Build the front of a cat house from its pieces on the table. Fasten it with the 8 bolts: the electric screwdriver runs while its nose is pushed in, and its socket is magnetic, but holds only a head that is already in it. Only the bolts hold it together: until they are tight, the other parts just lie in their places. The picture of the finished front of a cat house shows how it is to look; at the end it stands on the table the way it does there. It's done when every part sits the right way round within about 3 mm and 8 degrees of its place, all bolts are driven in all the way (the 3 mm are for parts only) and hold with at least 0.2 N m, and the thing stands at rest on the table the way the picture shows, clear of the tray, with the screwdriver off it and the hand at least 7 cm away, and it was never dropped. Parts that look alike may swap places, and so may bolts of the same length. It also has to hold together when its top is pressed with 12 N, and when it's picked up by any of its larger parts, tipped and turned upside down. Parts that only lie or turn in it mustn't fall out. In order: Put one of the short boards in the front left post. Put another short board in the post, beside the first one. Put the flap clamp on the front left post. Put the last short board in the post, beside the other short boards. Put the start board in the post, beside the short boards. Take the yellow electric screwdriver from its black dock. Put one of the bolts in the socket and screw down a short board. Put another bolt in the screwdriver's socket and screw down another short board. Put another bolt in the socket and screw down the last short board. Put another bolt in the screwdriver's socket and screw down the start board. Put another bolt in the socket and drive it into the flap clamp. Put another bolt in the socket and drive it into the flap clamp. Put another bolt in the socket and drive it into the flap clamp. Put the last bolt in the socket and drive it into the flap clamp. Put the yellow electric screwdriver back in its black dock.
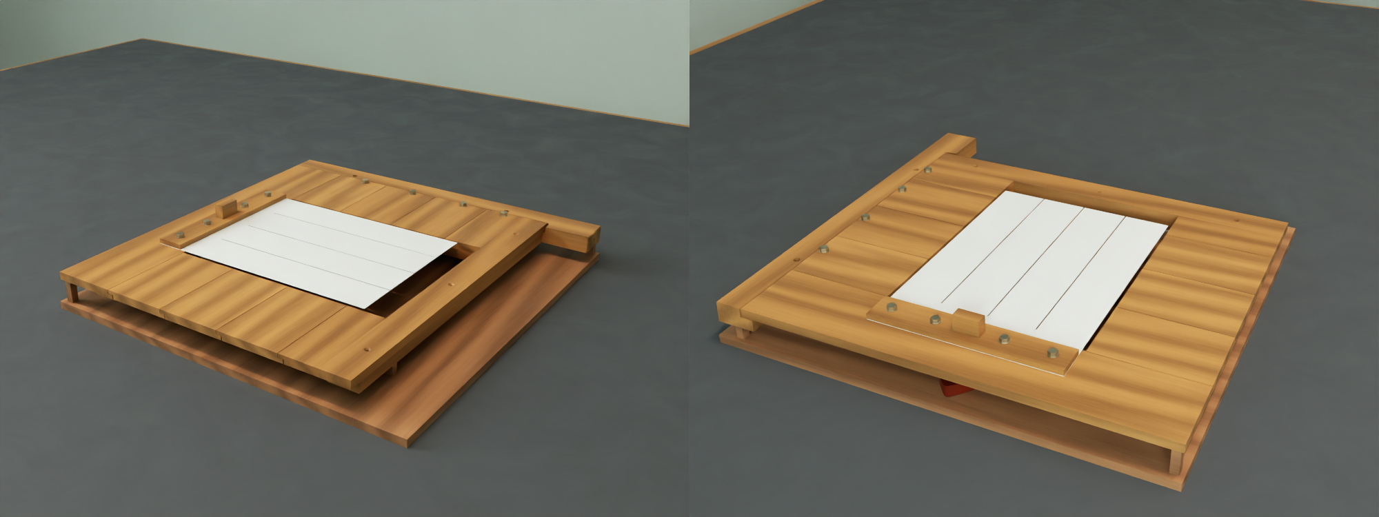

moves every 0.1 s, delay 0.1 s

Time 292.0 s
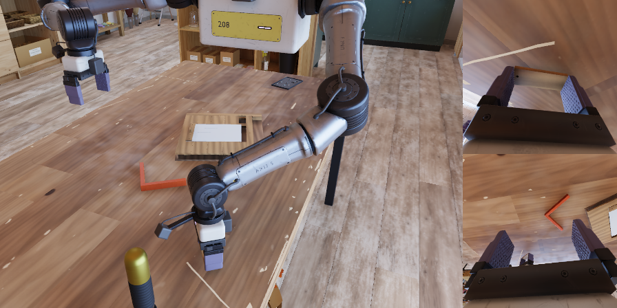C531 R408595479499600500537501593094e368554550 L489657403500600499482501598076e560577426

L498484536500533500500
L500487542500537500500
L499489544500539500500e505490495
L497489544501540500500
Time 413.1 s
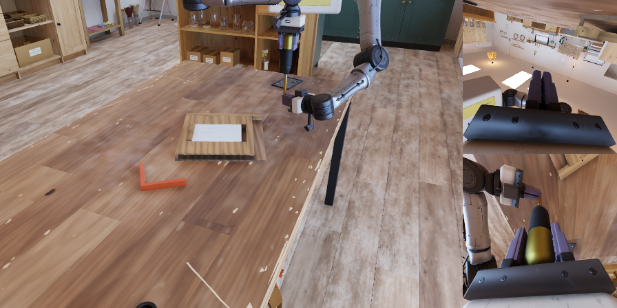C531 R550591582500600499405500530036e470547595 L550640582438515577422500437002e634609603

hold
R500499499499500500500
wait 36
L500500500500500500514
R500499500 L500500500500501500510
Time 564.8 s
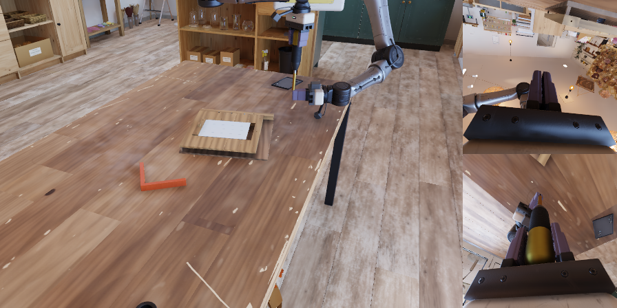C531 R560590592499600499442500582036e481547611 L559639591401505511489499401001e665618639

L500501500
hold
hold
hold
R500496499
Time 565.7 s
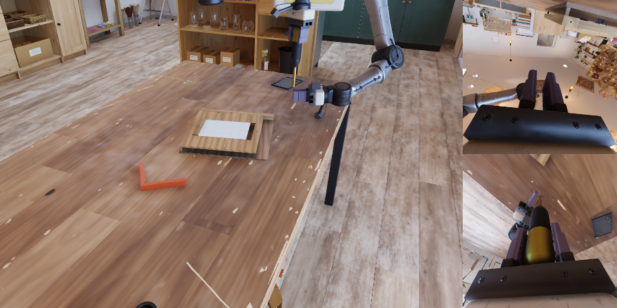C531 R560586592499600499443500582036e480545611 L561639590401505511489499401013e666618640

R481494496500503500500 L514499497
R470506494500504500500 L511499497
R461514493500504500500 L506499498
R457517492500505500500
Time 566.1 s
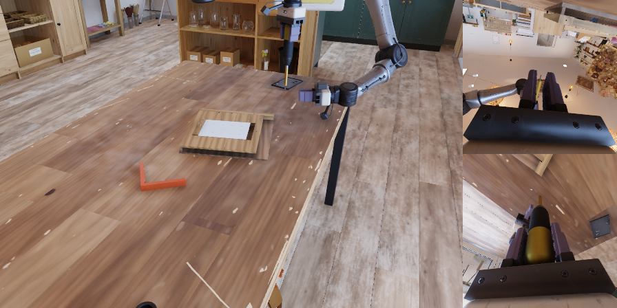C531 R547587589499600499447501585036e471545617 L566638589401506511489499401013e669617640

R457517490500505500500 L499500500
R459518490500505500500
R462520492500505500500
R468521494500504500500
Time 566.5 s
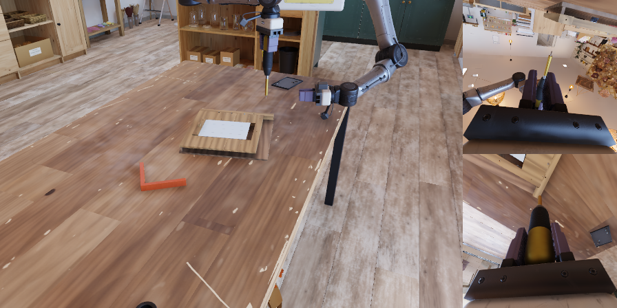C531 R529596585499600499454501589036e459549627 L566638589401505511489499401013e669617640

R478521497500503500500
R487519499500502501500e495504507
R495514500
R499507500
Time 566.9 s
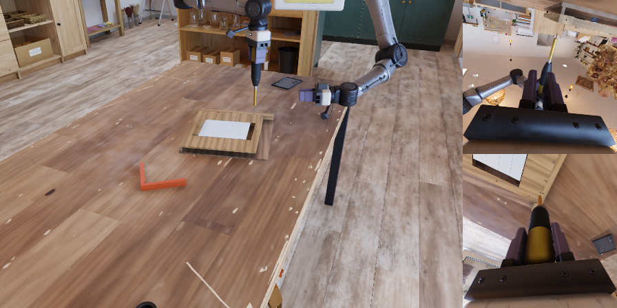C531 R523605584499600499457501590036e456552631 L566638589401505511489499401013e669617640

hold
R500499500
hold
hold
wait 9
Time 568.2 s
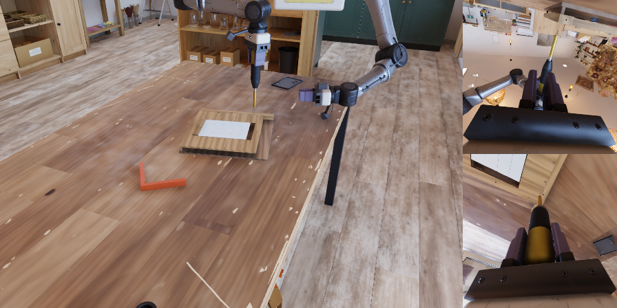C531 R523606584499600499457500590036e456552631 L566638589401505511489499401013e669617640

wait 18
R500501500
R500505500
R500507500
R500508500
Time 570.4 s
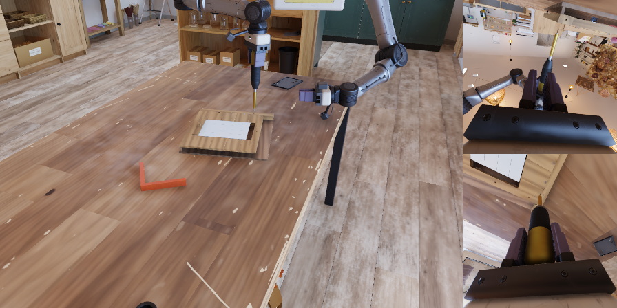C531 R523607584499600499457500590036e456553631 L566638589401505511489499401013e669617640

R500506500
R500503500
R501501500
R503500501
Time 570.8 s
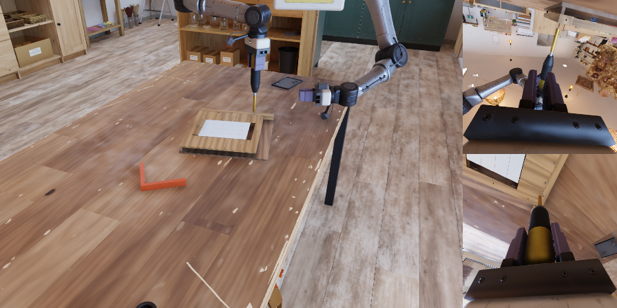C531 R523610585499600499457500590036e457554631 L566638590401505511489499401013e669617640

R500499502
R495499501
R495499497
R500499493
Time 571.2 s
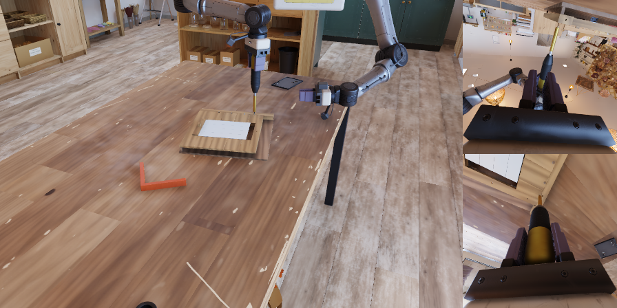C531 R522610585499600499457501590036e456554632 L566638590401505511489499401013e669617640

R504499496500500500500
R505499503
R500499505
R494500501
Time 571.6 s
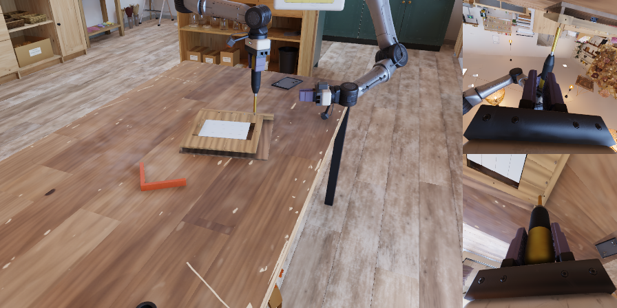C531 R524610585499600499457501590036e457555632 L566638589401505511489499401013e669617640

R496500497
R502499496
R505499499
R503499503
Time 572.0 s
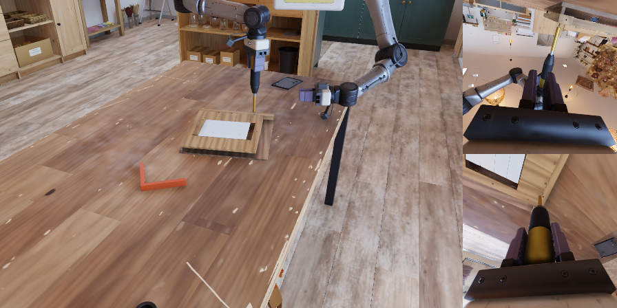C531 R523611584499600500457500590036e457555631 L566638589401505511489499401013e669617640

R498500503
R494501499
R498500497
R503499497
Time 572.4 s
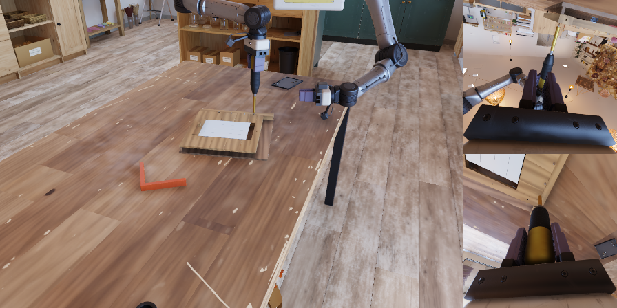C531 R522611584499600499457500590036e456555632 L566638590401505511489499401013e669617640

hold
R499499501
hold
hold
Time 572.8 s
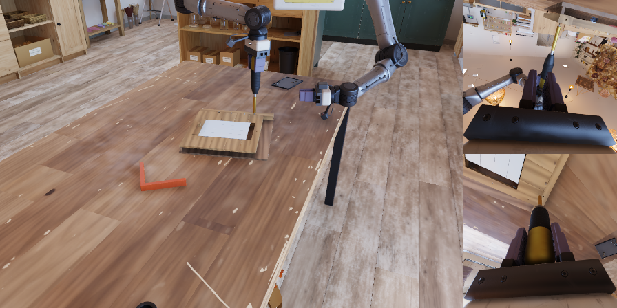C531 R523611584499600499457500590036e457555632 L566638589401505511489499401013e669617640

hold
hold
hold
hold
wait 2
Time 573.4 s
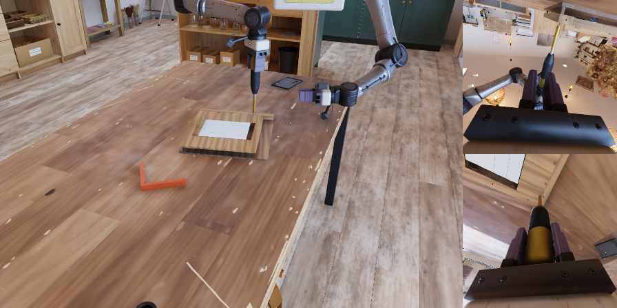C531 R523611584499600499457500590036e457555632 L566638589401505511489499401013e669617640

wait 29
R500499500 L497501500500500499497
R500500500 L490502499499501496496
R500501500 L480504497499502491509
R500503499 L470507496498503485497
R500504499 L463510494497504481500
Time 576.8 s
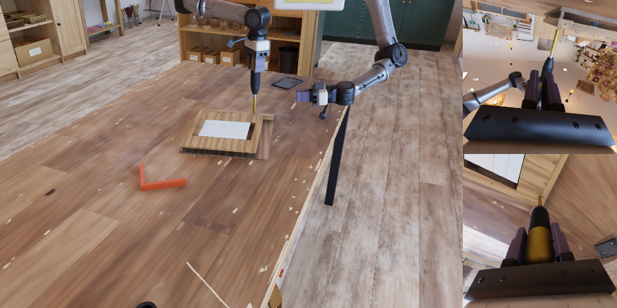C531 R523612585499600499457500590036e457556632 L560640589402515513487499401009e665614633

R500504500 L461511494496504480500e473477456
R499505500 L461512494496504480500
R500505501 L464512495496504480500
R500505501 L470512497497503483504
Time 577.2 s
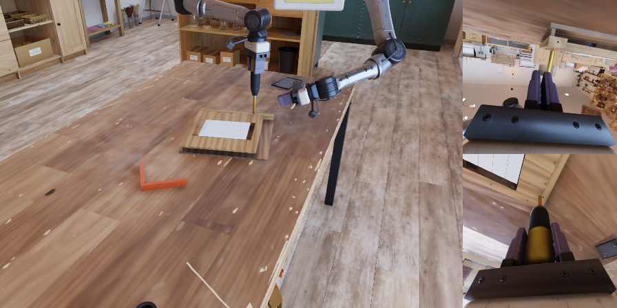C531 R523613584499600500457500590036e457556632 L542645586412544517480499402004e651604615

L480512497497502489500
L490511499498501494500
L497508500
R500504501 L500506500500500499500
